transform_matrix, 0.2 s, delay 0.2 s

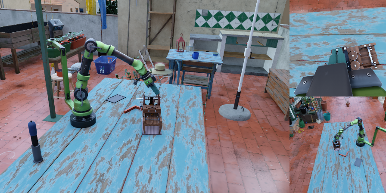R 431 -237 217, 49 -32 -81, -56 -83 -2, 6. Camera -461 -1364 811, 53 75 -40, 83 -56 4
matrix: 0.666 -0.564 0.489 0.431 -0.468 -0.826 -0.316 -0.237 0.582 -0.018 -0.813 0.217; gripper: 0.006

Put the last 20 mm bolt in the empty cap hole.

matrix: 0.666 -0.564 0.487 0.431 -0.470 -0.825 -0.313 -0.237 0.579 -0.020 -0.815 0.215; gripper: 0.000
